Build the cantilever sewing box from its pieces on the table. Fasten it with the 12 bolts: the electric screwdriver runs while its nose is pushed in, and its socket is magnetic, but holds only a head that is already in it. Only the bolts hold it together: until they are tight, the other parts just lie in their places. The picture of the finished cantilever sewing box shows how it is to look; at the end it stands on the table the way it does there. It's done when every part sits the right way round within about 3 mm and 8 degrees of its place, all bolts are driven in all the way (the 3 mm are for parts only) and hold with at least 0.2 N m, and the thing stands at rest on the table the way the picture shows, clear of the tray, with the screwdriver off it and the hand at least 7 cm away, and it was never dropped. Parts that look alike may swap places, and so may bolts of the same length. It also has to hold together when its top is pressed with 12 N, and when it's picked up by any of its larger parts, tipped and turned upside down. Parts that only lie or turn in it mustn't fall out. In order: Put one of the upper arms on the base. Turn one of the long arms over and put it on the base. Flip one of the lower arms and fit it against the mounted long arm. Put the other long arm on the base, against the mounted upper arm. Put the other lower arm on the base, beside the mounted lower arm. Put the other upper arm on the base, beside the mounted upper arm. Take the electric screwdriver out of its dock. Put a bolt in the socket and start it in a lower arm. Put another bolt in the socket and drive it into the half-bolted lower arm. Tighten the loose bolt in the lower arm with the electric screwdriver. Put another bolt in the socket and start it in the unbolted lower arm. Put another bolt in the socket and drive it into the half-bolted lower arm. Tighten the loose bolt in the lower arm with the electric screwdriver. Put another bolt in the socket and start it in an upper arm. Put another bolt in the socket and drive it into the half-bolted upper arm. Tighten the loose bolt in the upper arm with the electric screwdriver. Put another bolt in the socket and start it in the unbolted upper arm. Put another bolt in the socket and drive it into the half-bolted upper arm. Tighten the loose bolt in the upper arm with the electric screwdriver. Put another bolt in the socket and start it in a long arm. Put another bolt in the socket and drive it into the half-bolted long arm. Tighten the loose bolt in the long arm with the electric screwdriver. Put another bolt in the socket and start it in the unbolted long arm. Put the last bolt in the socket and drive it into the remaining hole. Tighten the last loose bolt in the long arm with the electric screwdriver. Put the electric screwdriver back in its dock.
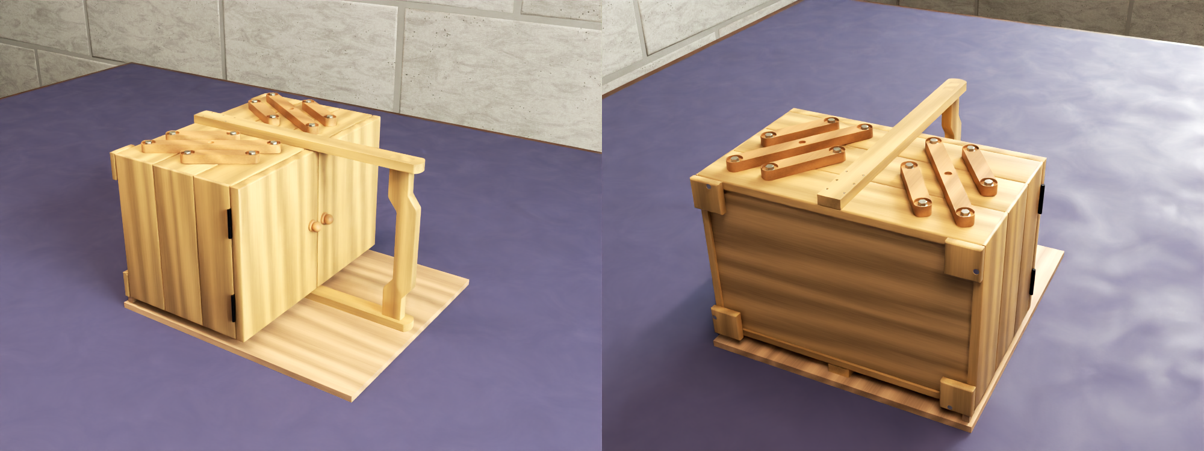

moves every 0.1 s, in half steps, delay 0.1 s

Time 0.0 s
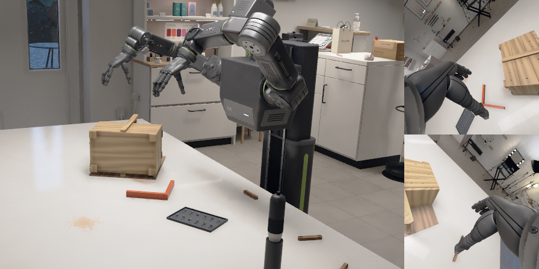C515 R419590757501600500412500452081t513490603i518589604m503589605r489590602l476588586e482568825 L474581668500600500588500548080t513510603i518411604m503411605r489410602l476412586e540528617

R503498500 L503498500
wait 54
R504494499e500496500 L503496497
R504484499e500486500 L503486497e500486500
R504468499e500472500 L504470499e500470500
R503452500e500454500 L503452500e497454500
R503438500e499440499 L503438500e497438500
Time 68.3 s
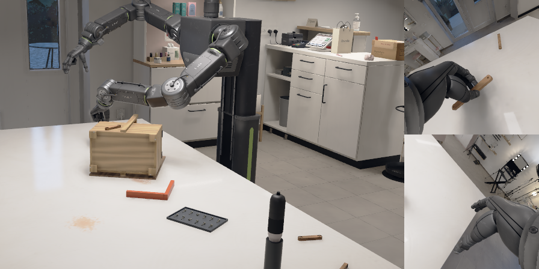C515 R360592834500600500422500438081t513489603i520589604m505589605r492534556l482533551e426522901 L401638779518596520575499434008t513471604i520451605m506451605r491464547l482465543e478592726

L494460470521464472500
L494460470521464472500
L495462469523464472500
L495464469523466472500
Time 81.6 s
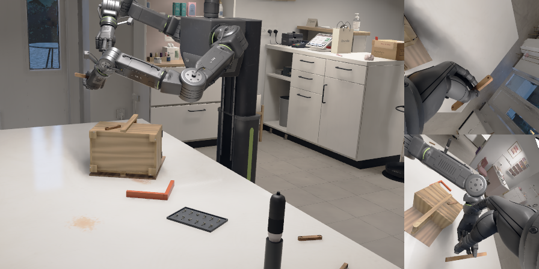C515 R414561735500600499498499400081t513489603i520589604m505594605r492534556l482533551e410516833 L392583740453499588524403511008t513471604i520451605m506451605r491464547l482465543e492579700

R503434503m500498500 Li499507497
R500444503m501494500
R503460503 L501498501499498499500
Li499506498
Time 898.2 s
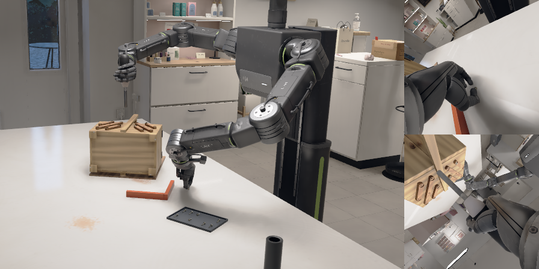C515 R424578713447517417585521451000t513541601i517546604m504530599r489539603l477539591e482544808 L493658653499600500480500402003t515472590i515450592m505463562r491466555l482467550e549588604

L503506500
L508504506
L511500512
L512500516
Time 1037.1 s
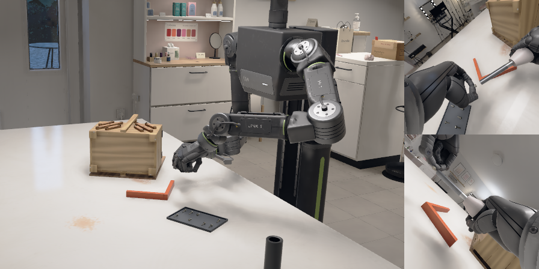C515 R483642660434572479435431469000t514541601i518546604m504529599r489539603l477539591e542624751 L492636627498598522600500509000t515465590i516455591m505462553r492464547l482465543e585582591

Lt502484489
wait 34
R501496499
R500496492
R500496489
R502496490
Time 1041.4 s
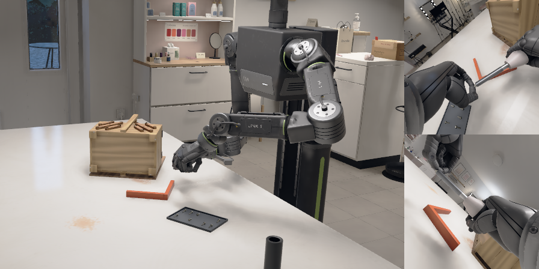C515 R483642657434572479435431469000t514541601i518546604m504529599r489539603l477539591e542624749 L492636627498598522600500509000t515465590i516455591m505462553r492464547l482465543e585582591

R502498493
R503498492
Li504517486
hold
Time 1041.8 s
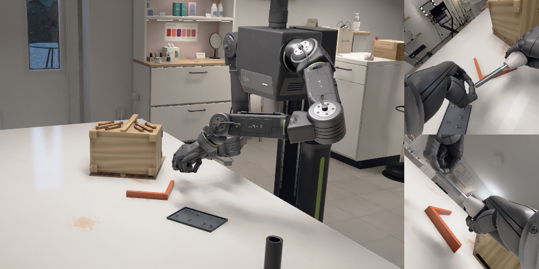C515 R483642656434572478435431469000t514541601i518546604m504529599r489539603l477539591e542624748 L492636627498598522600500509000t514465590i516455592m505462553r492464547l482465543e585582590

Rl500498499 Lt504485490
R501496501
R501496504
Rl500499500
R503498503500502500500
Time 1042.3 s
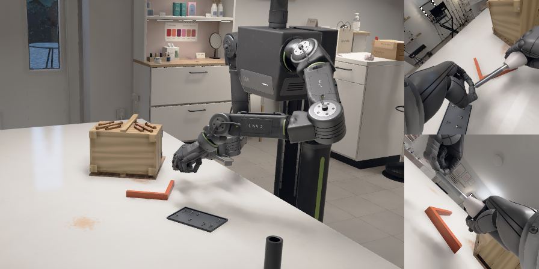C515 R483642656434572478435431469000t514541601i518546604m504529599r489539603l477539590e542624748 L492636627498598522600500509000t514465590i516455592m505462553r492464547l482465543e585582590

hold
hold
hold
Rl501498499
hold
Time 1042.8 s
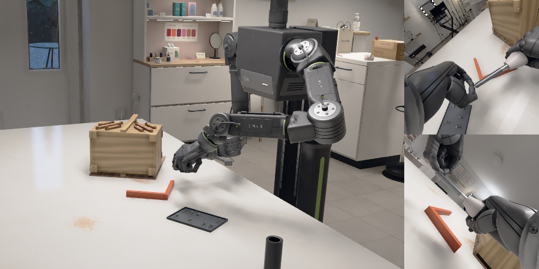C515 R483642656434572478435430469000t514541601i518546604m504529599r489539603l477539590e542624748 L492636627498598522600500509000t514465590i516455592m505462553r492464547l482465543e585582590

hold
Rm500498499
hold
R501496499
R502496496e492500491
R502498493l500499500
R503498492e483502491
Li504517485
hold
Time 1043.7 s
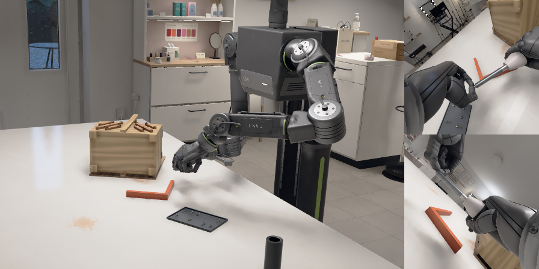C515 R483642655434572478435430469000t514541601i518546604m504529599r489539603l477539591e540625748 L492636627498598522600500509000t514465590i516455592m505462553r492464547l482465543e585582590

hold
R501496499
R501496501e493500496
R501496504
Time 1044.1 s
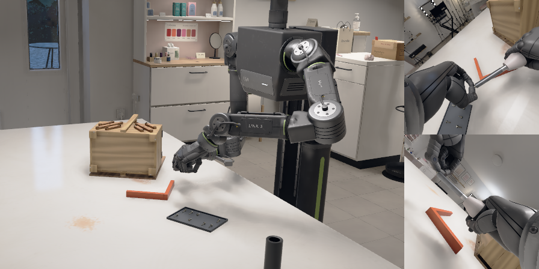C515 R483642655434572478435430469000t514541601i518546604m504529599r489539603l477539591e539625748 L492636626498598522600500509000t514465590i516455592m505462553r492464547l482465543e585582590

R501496507
R501496507
hold
hold
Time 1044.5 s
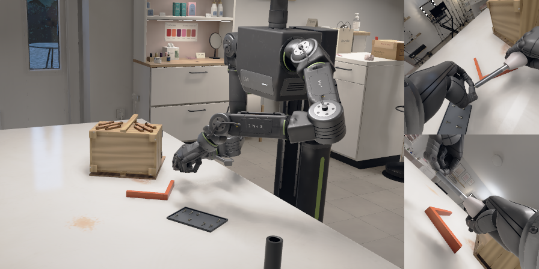C515 R483642656434572478435430469000t514541601i518546604m504529599r489539603l477539591e538625749 L492636627498598522600500509000t514465590i516455592m505462553r492464547l482465543e585582590

hold
Rl501498499 Lt504485490
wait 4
R501498501l500499500
R501498504
R500498508
R500498514
R501500518499502499500 Lt505485491
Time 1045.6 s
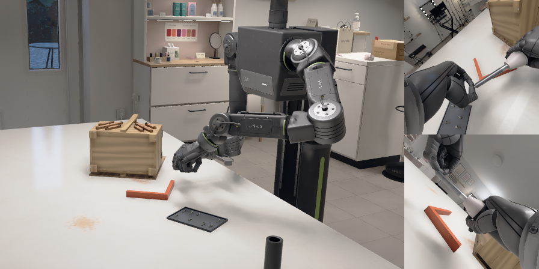C515 R483642657434572478435430469000t514541601i518546604m504529599r489539603l477539590e538625749 L492636627498598522600500509000t514465590i516455592m505462553r492464547l482465543e585582590

R501500518
R501500516
hold
R501498507
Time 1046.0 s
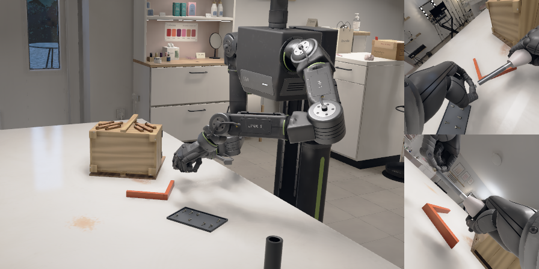C515 R483642659434572478435431470000t514541601i518546604m504529599r489539603l477539590e539625751 L492636627498598522600500509000t515465590i516455592m505462553r492464547l482465543e585582591

hold
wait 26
R501498499
R500498494
R502498490
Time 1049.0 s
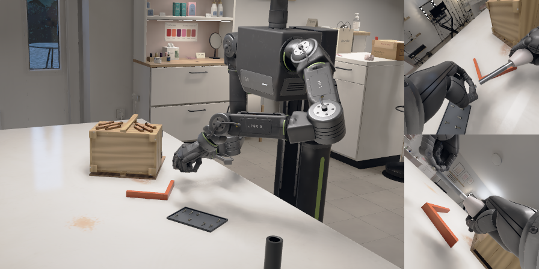C515 R483642659434572478435431470000t514541601i518546604m504529599r489539603l477539590e539625751 L492636627498598522600500509000t515465590i516455592m505462553r492464547l482465543e585582591

R502498490
R503496492
R502496493
R502498493
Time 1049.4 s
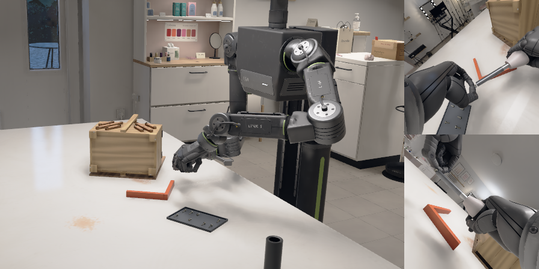C515 R483642657434572478435431470000t514541601i518546604m504529599r489539603l477539590e539625749 L492636627498598522600500509000t515465590i516455592m505462553r492464547l482465543e585582591

R502498493
R502498493
R504498493
R503498494
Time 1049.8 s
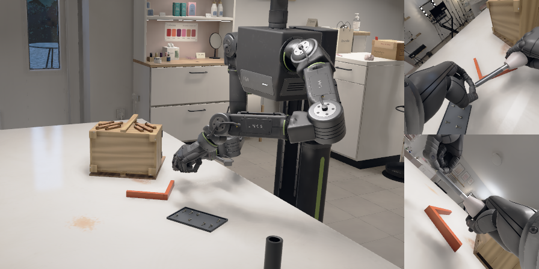C515 R483642656434572478435430470000t514541601i518546604m504529599r489539603l477539590e539625748 L492636627498598522600500509000t515465590i516455592m505462553r492464547l482465543e585582590

hold
R501496499
R501496501
hold
R501496504
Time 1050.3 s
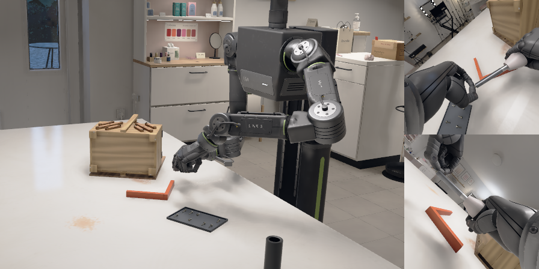C515 R483642656434572478435430470000t514541601i518546604m504529599r489539603l477539590e538625748 L492636627498598522600500509000t515465590i516455592m505462553r492464547l482465543e585582590

Re493500498
hold
Li504517484
hold
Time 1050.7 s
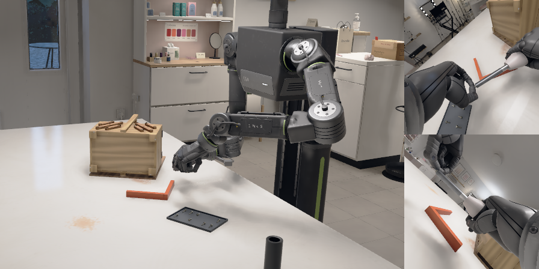C515 R483642656434572478435431470000t514541601i518546604m504529599r489539603l477539590e538625749 L492636627498598522600500509000t515465590i516455592m505462553r492464547l482465543e585582590

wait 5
R503496497
R503496494
R503496492
R502496490
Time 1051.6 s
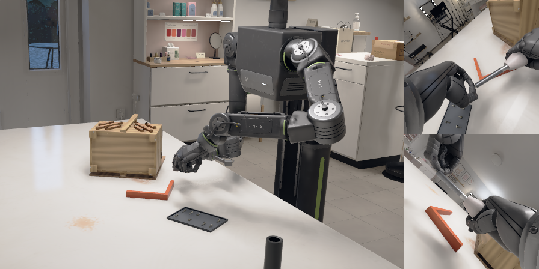C515 R483642656434572478435431470000t514541601i518546604m504529599r489539603l477539590e538625748 L492636627498598522600500509000t515465590i516455592m505462553r492464547l482465543e585582590

hold
hold
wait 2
R501496501
R501496504 Lt505485492
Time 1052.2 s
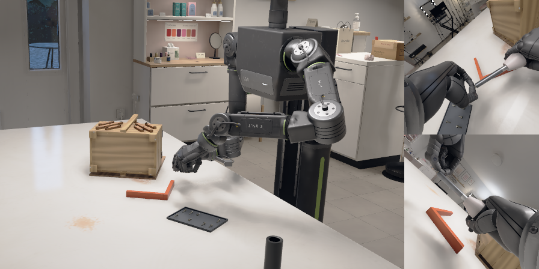C515 R483642655434572477435430470000t514541601i518546604m504529599r489539603l477539590e537625748 L492636626498598522600500509000t515465590i516455592m505462553r492464547l482465543e585582590

R501496507
R501496507
hold
hold
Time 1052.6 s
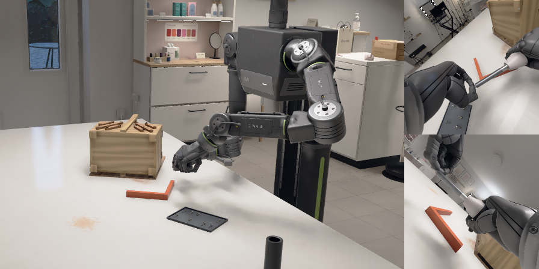C515 R483642656434572478435431470000t514541601i518546604m504529599r489539603l477539590e537625749 L492636627498598522600500509000t515465590i516455592m505462553r492464547l482465543e585582590

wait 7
R501496501
R503496506
R500498511t507516492
R501498516m501498498
R500498517
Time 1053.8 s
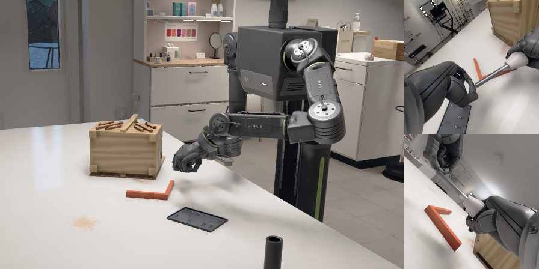C515 R483642657434572478435431470000t514541601i518546604m504529598r489539603l477539590e538625750 L492636627498598522600500509000t516466591i516456591m505462553r492464547l482465543e585582590

R501498516499500499500t506516492
R501498513m500497498
Lt501485491
Lt499485489i503514490
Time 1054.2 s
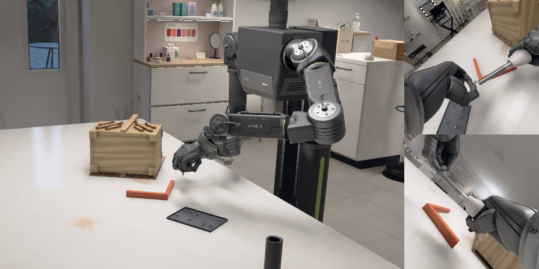C515 R483642659434572477434431470000t514541601i518546604m505528598r489539603l477539590e538625752 L492636627498598522600500509000t518463590i516457590m505462553r492464547l482465543e585582591

Rm500499499
hold
Lt500484488i504515489
hold
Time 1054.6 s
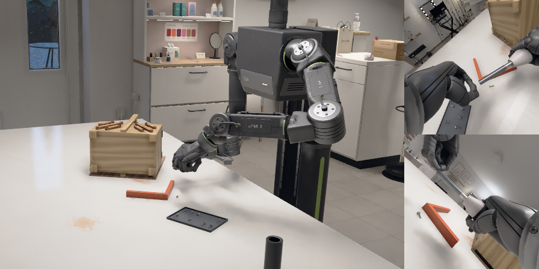C515 R483642659434572478434431470000t514541601i518546604m505529598r489539603l477539590e538625752 L492636627498598522600500509000t518463590i516458590m505462553r492464547l482465543e585582591

Rm500499500
hold
hold
hold
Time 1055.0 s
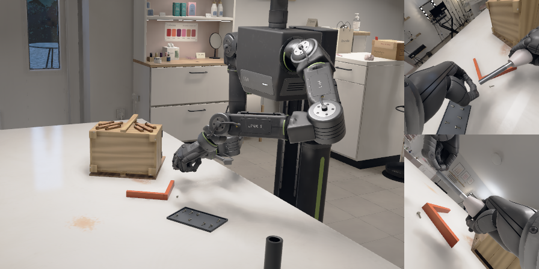C515 R483642659434572478434431470000t514541601i518546604m504529598r489539603l477539590e538625752 L492636627498598522600500509000t518463590i516458591m505462553r492464547l482465543e585582591

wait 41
Rl500499500
hold
hold
hold
hold
hold
hold
hold
hold
hold
hold
hold
hold
hold
hold
Rl501498499
hold
hold
L501496501
R501496504l500499500 L501490499
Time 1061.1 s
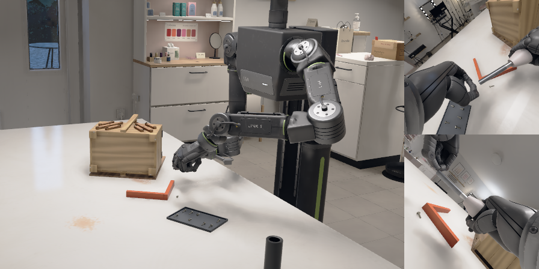C515 R483642659434572478434431470000t514541601i518546604m504529598r489539603l477538590e538625752 L492636627498598522600500509000t518463590i516458591m505462553r492464547l482465543e585582590

R501496507 L502484496499502501500
R501498513 L500480494499508501500
R501498516 L497480494497516503500
R499498520 L494486497494524505500
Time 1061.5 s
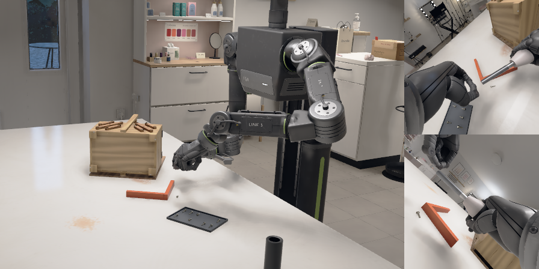C515 R483642660434572478434431470000t514541601i518546604m504529598r489539603l477539591e538625753 L492633626498598521600500506000t518463590i516458591m505462553r492464547l482465543e586580590

R498494521 L493492501491532508500
R497492520501498501500 L493502507490540510500
R492484518504496504500 L493506513490544512500
R485472514507490510500 L493510515490546512500
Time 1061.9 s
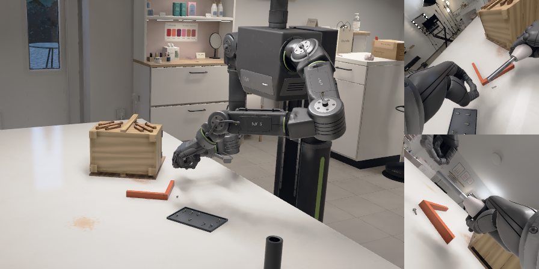C515 R482642663434572477435430469000t514541601i518546604m504529598r489539603l477539591e537625756 L491633626498598517599504487000t518463590i516458591m505462553r492464547l482465543e584579589

R476456512512486516500 L490510515490548512500
R466440508515478522500 L490512515488548511500
R459430503519474526500 L490514515488548511500
R456422500520472530500 L491514514488548511500
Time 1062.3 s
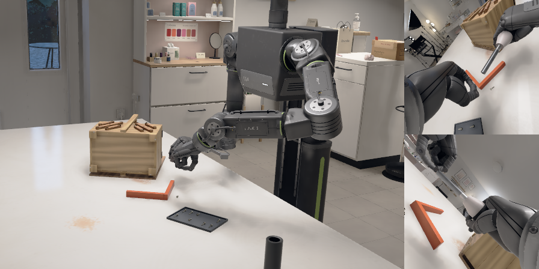C515 R478635664430567476445427459000t514541601i518546604m504529598r489539603l477539591e531624760 L489635628495599512592509461000t518463590i516458591m505462553r492464547l482465543e581579589

R456420500522470532500 L491512514488548511500
R456418503522470532500e414482534 L491512514488546511500
R456416506522470532500 L491512514490546512500
R459416509522470532500 L490512515490548512500
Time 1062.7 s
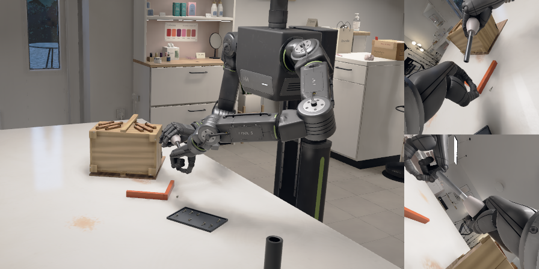C515 R470622664423557472466426442000t514541601i518546604m504529598r489539603l477539591e519622766 L488637630492599508577511438000t518463590i516458591m505462553r492464547l482465543e577580590

R461416512522470532500t505516492 L490512512490548512500
R466416513522470532500 L491512514488548511500
R468414516522470532500 L491512514488548511500
R470414515522470532500e394430545 L491512514488548511500
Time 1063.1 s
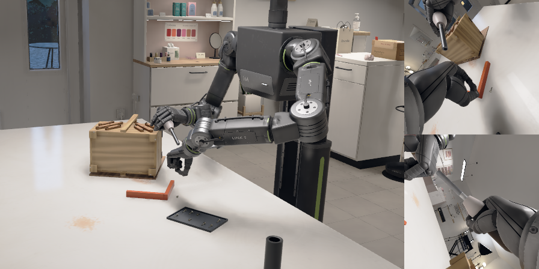C515 R463608665419547465490430429000t514541601i518546604m504529598r489539603l477539591e503615772 L486640632487599505557511419000t518463590i516458591m505462553r492464547l482465543e572582592

R470418518520470530500 L491512514488548511500
R468422519522470529500 L493514513488546511500
R464432526522470529500 L491514514488546511500
R461444534522470529500 L491512514490548512500
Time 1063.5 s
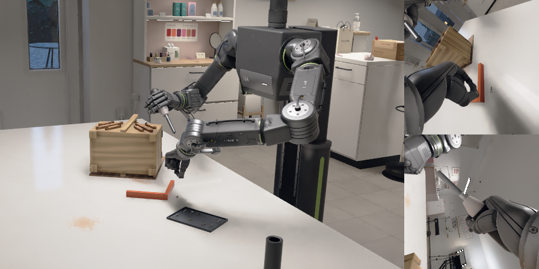C515 R458595667418537456515440422000t514541601i518546604m504529598r489539603l477539591e488602780 L484642633482598503532509406000t518463590i516458591m505462553r492464547l482465543e567584594

R455456545522470529500 L493512513490546512500
R450468555522470529500 L493516513490544510500
R446476562522470532500 L494518508490538510500e464502515
R444480566522470532500 L496522507493530507500
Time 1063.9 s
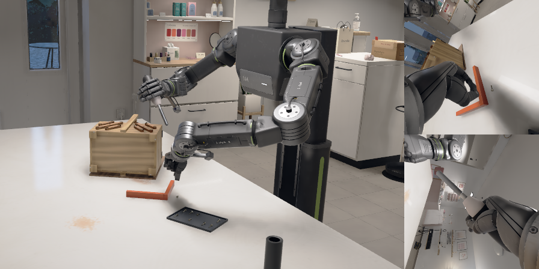C515 R450588674421529447537454419000t514541601i518546604m504529598r489539603l477539591e481586792 L482645635476597503507504400000t518463590i516458591m505462553r492464547l482465543e561586597

R443482568523470530500 L497522506494522505500
R444482569523470530500 L500520503
R447482572523470530500 L501514501
R450482575523470530500 L501508501
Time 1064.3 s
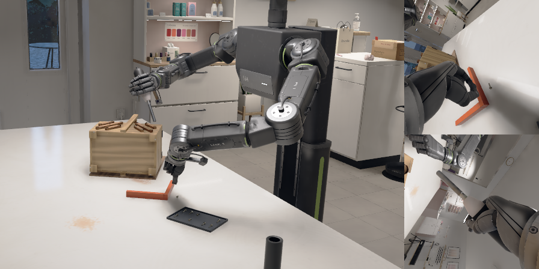C515 R441584684426522436558473423000t514541601i518546604m504529598r489539603l477539591e482573802 L481648636474596503494501400000t518463590i516458591m505462553r492464547l482465543e558587599

R454482577523472530500
R455482578523472530500m500499500
R460482580523470530500
R460482580523470530500
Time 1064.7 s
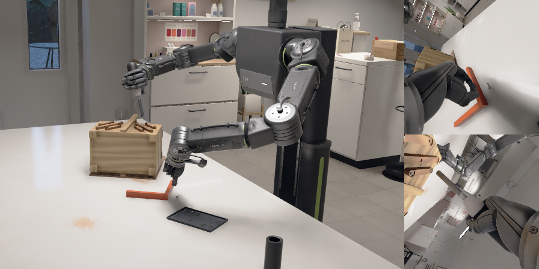C515 R433582696434518427573494432000t514541601i518546604m504529599r489539603l477539591e484565807 L481649636474596503494501400000t518463590i516458591m505462553r492464547l482465543e558587599

R463484577523472530500m500499499
R467484570520474527500
R473486559518478522500
R480490543515484516500
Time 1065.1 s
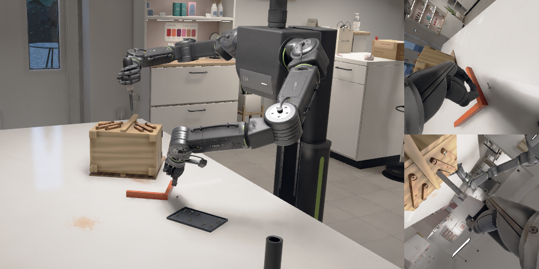C515 R428579708444517419583514445000t514541601i518546604m504529599r489539603l477539591e485561809 L481649636474596503494501400000t518463590i516458591m505462553r492464547l482465543e558587599

R487492527510490510500
R494496514505496506500
hold
hold
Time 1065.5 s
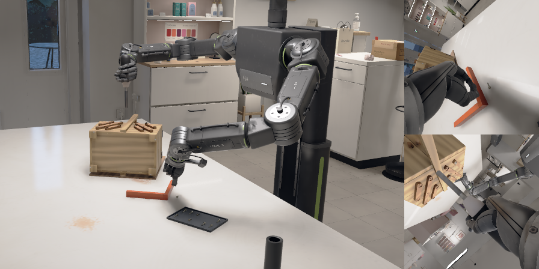C515 R425578713447517417584522451000t514541601i518546604m504529599r489539603l477539591e484560809 L481649636474596503494501400000t518463590i516458591m505462553r492464547l482465543e558587599

hold
R504498499
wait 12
Rl500499499
hold
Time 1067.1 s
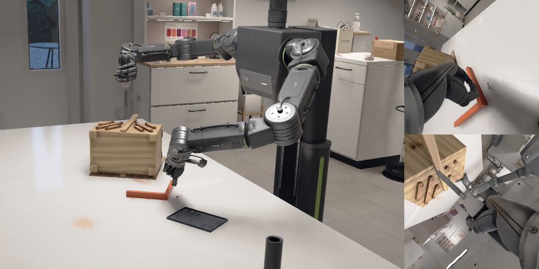C515 R425578713447517417584522451000t514541601i518546604m504529599r489539603l477539591e484560809 L481649636474596503494501400000t518463590i516458591m505462553r492464547l482465543e558587599

hold
Rl499499500
Rt506516492
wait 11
L503502500
L503506500
L504512499
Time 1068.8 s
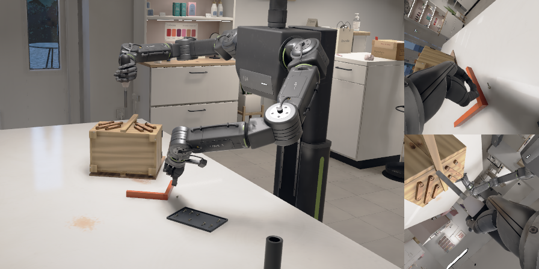C515 R425578713447517417584522451000t514541601i518546604m504529599r489539603l477539591e484560809 L481649636474596503494501400000t518463590i516458591m505462553r492464547l482465543e558587599

L503516497
L504520499
L504520499
L503522500
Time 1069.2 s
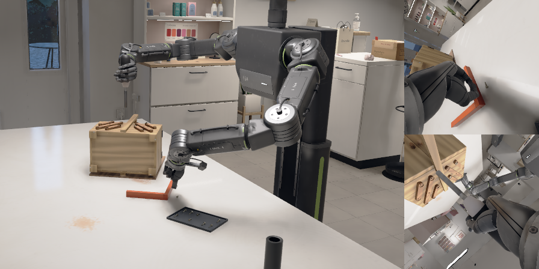C515 R425578713447517417584522451000t514541601i518546604m504529599r489539603l477539591e484560809 L481652636474596503494501400000t518463590i516458591m505462553r492464547l482465543e558588600

L501520499
L501518499
L503514497
hold
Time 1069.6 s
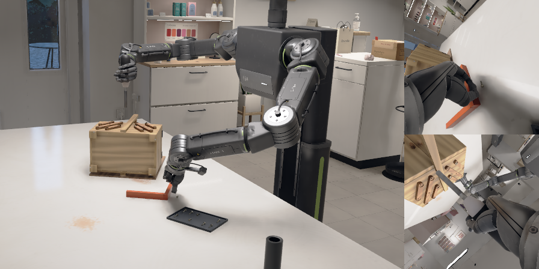C515 R425578713447517417584522451000t514541601i518546604m504529599r489539603l477539591e484560809 L481656636474596503494501400000t518463590i516458591m505462553r492464547l482465543e558590601

hold
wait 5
L503500500
L503502500
L503506500
